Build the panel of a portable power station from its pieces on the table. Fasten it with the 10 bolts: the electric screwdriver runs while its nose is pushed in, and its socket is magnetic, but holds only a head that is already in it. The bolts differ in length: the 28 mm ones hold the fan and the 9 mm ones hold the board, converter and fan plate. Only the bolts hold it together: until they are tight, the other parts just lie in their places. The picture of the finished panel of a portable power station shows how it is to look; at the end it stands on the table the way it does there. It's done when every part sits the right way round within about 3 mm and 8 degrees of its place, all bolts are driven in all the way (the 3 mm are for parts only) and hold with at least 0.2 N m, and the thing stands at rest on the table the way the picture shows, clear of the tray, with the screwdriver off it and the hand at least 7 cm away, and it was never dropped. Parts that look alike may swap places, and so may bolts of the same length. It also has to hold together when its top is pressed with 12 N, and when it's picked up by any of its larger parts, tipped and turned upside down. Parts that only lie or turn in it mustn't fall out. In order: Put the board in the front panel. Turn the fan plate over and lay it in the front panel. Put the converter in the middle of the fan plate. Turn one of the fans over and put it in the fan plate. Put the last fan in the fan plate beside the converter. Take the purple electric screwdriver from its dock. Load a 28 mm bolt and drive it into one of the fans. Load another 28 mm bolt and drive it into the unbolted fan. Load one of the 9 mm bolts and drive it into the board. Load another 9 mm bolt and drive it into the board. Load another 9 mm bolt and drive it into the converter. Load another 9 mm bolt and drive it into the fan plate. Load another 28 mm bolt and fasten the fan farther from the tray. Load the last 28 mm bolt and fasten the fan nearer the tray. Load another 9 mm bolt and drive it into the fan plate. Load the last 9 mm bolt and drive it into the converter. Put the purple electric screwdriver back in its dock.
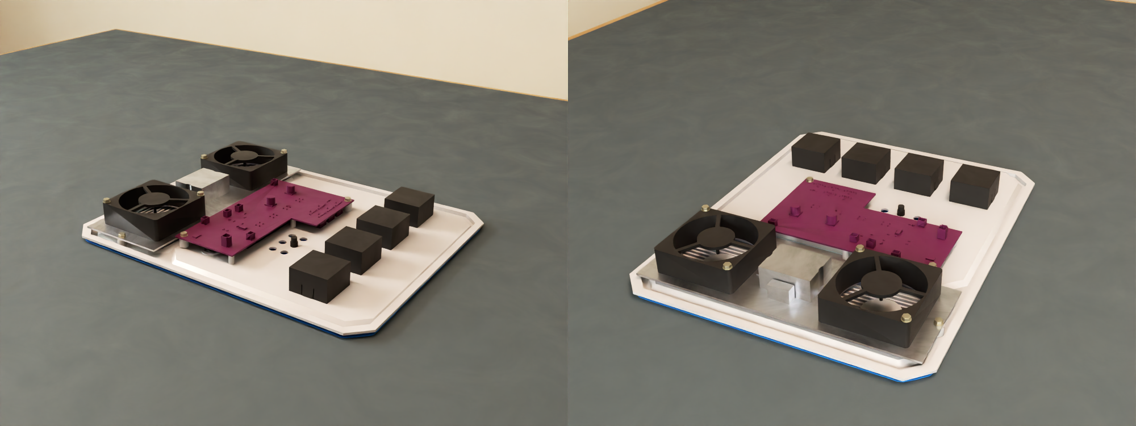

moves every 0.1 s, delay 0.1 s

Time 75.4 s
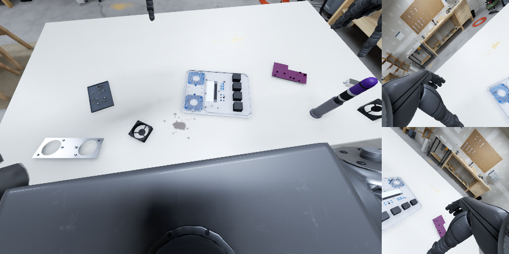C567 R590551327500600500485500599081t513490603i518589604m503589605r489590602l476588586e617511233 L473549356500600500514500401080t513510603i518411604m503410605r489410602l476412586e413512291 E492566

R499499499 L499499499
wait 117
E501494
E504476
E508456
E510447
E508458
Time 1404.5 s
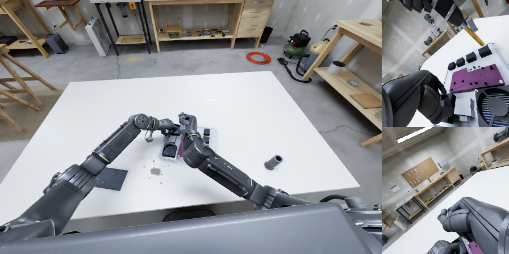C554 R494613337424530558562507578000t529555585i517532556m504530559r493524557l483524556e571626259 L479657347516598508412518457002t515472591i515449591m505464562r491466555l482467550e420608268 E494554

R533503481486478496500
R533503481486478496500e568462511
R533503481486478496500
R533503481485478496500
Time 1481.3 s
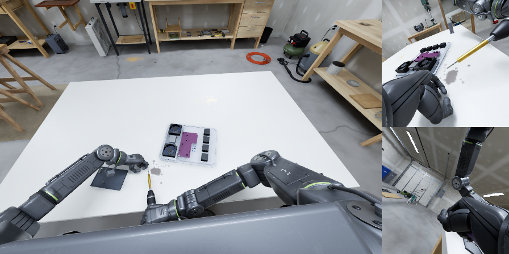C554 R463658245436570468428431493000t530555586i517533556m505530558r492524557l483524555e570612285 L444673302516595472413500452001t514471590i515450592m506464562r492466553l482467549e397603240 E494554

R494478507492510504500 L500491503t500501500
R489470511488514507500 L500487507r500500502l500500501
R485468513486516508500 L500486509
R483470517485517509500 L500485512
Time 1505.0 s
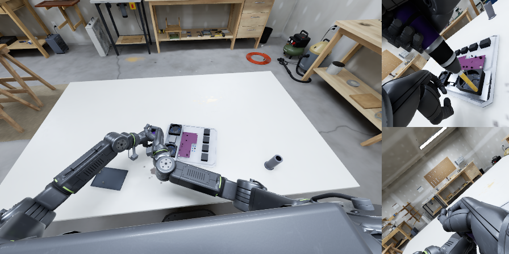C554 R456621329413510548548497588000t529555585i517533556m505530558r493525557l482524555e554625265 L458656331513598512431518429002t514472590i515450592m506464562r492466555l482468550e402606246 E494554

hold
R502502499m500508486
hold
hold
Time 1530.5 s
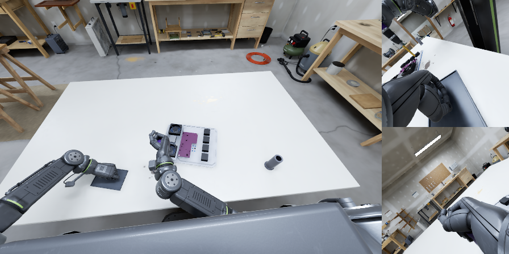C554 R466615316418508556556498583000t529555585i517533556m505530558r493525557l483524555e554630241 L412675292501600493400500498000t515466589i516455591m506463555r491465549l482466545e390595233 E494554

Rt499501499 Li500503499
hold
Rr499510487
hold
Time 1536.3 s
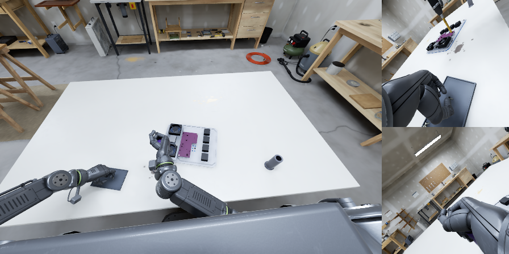C554 R462609320418508557557498582000t529555585i517533556m505530558r492525557l482524555e549624243 L406662293501600496437498422003t515472591i515449592m505463562r492466555l482467550e375569224 E494554

L503494497501475500500
L503494497502475500500
Rr499510487 L502494497502475500500
L500494497502474501500
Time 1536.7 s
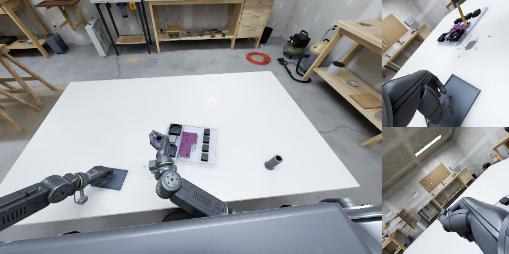C554 R462609320418508557557498582000t529555585i517533556m505530558r492525557l482524555e549624243 L406661292502600497459498409003t515472591i515449592m505463562r492466555l482467550e374566222 E494554

L498494497502474501500
Rt498501500 L498494497501474502500e518528464
L498494497501474502500
L498494497501474502500
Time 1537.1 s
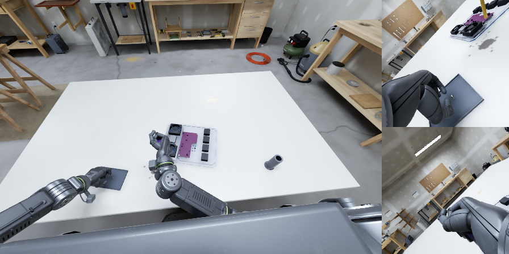C554 R462609320418508557557498582000t529555585i517533556m505530558r492525557l482524555e549624243 L406659292502600499485499401003t515472591i515449592m505463562r492466555l482467550e378573212 E494554

L499495497501474501500
Rt499501499 L499497497502475500500
Rr500510487 L500498498502475499500
L501500498503475498500
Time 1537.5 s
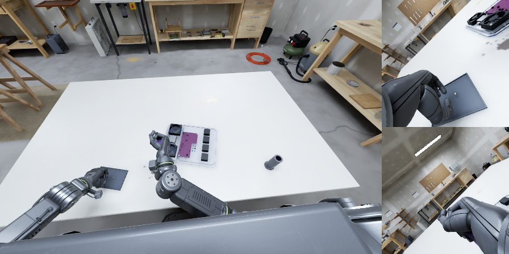C554 R466615317418508556556498583000t529555586i517533556m505530558r492525557l482524555e554630241 L410663288501600500513500401003t515472591i515449592m505463562r492466555l482467550e391588199 E494554

L501500498503475497500
Ri500505491 L501501498504475496500
Rt500501499 L501502498504475496500
L501503499504476496500
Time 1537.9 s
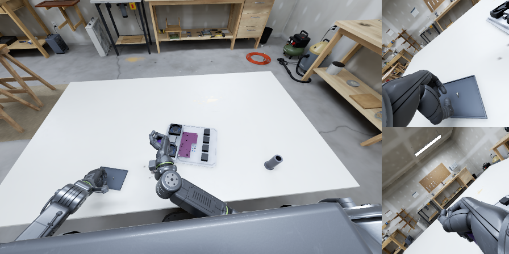C554 R466615317418508556556498583000t529555586i517533556m505530558r493525557l483524555e554630241 L410663287504600504539502408003t515472591i515449592m505463562r492466555l482467550e401598193 E494554

L501503499504476496500e534527493
Rr499510487 L500502499504476496500
Rt499502499 L500502499504475496500
Rm499508486 L501502499504475496500
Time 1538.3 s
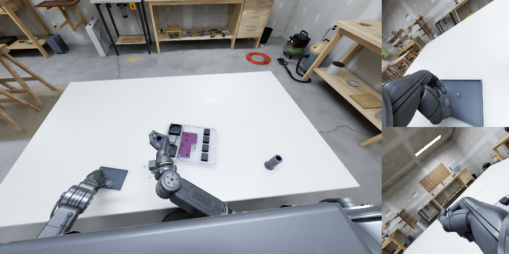C554 R466615317418508556556498583000t529555585i517533556m505530558r493525557l483524555e554630241 L409664287507599509561503421003t515472591i515449592m505463562r492466555l482467550e412607191 E494554

L501503499504475496500
Rr498510487 L501503498504476496500
L501503499504476496500
L501503498504477496500e532516506
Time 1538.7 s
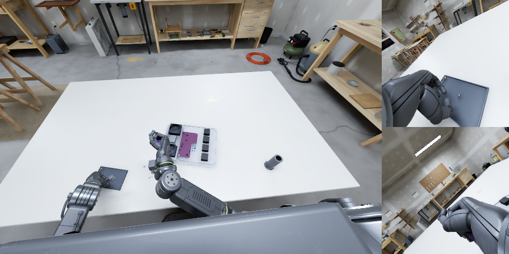C554 R466614317418508556556498583000t529555585i517533556m505530558r493525557l483524555e553630241 L409665287508598516580503440003t515472591i515449592m505463562r492466555l482467550e423614191 E494554

Ri500505492 L501505499503478497500
L502508499503481497500
L502512499502486498500
L501515499
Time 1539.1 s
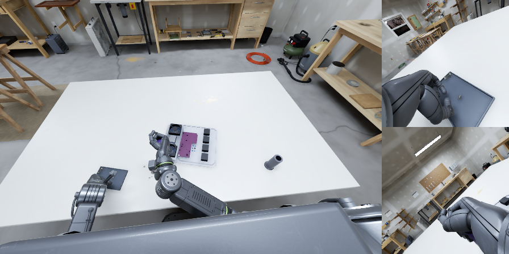C554 R465615317418508556556498583000t529555585i517533556m504530558r492525557l482524555e553630241 L409666287508597521592501460003t515472591i515449592m505463562r492466555l482467550e433619193 E494554

Rt500501500 L501513499
L501509498500498500500
Rr499510487
L501501499
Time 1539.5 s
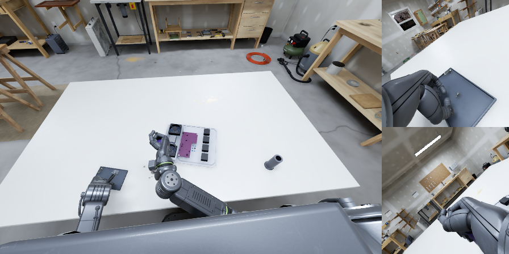C554 R465615317418508556556498583000t530555586i517533556m504530558r492525557l482524555e553630241 L409671287508597523594500467003t515472591i515449592m505463562r492466555l482467550e437621194 E494554

Rt499502499 L501500499500500500500
hold
hold
Rl498510484
hold
Rr500510486
hold
Rl499511484
Rt499502498
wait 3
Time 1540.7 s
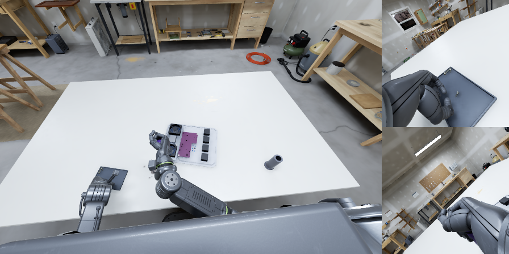C554 R465615317418508556556498583000t529555585i517533556m504530558r492525557l483524555e553630241 L409671287508597523594500467003t515472591i515449592m505463562r492466555l482467550e437621194 E494554

Rr499510487
hold
Rt499501500
hold
hold
Rr498510487
hold
Rl499511483
hold
hold
Rm500508485
hold
hold
Rr499510487
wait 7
L501500501
L503503506500501500500
Rr500510487l498510484 L504507511500502500500
L504509513
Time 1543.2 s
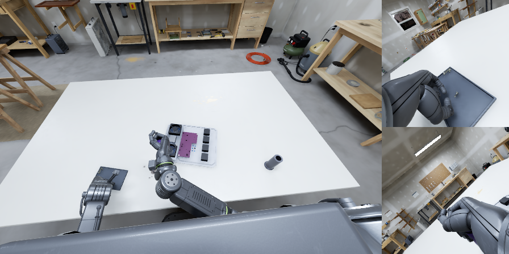C554 R465615317418508556556498583000t529555585i517533556m505530558r492525557l483524555e553630241 L410672288508597523594500467003t515472591i515449592m505463562r492466555l482467550e437621194 E494554

L504509510500502500500
L503507507
L502506503
L501505501
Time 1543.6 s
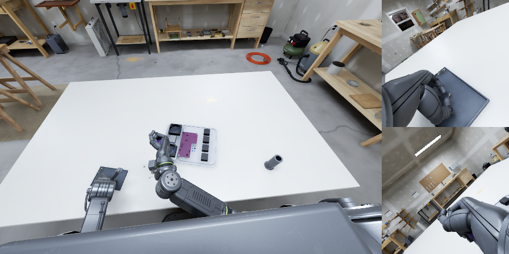C554 R465615317418508556556498583000t529555585i517533556m505530558r493525557l482524555e553630241 L410675291508597522594500465003t515472591i515449592m505463562r492466555l482467550e437622198 E494554

Rr499510487 L501504500
Rl499511483 L501503500
hold
Rr498510486
hold
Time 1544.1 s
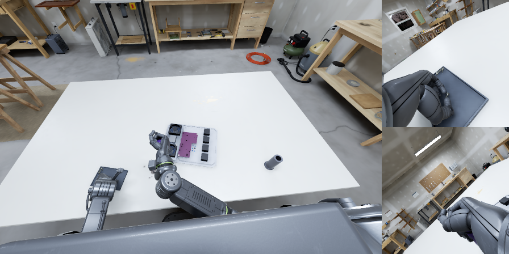C554 R466615317418508556556498583000t529555585i517533556m505530558r493525557l483524555e553630241 L410676292508597522594500465003t515472590i515449592m505463562r492466555l482467550e437623198 E494554

hold
hold
hold
Rm499508486
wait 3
Rr499510487 Li500501500
Lt500499500
Lt500497499i500504499m500500498r500500498l501499498
Lm500500497
Lt500497499r500500497
Lt500498499i500502499m500500497l500500498
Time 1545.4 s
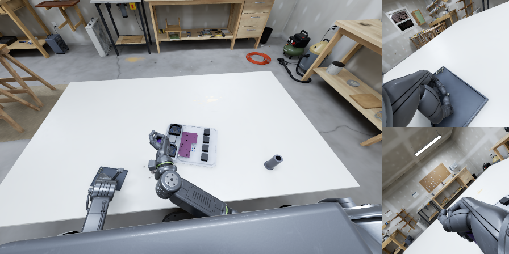C554 R465615317418508556556498583000t529555585i517533556m504530558r492525557l483524555e553630241 L410676292509597522594500465000t515470589i515452591m505463560r492466554l482467549e437623199 E494554

Lt500498499i500502499m500500497r500500498l500500498
Lt500498500r500500498
Lm500500497r500500498l500500498
Li500501500r500500498
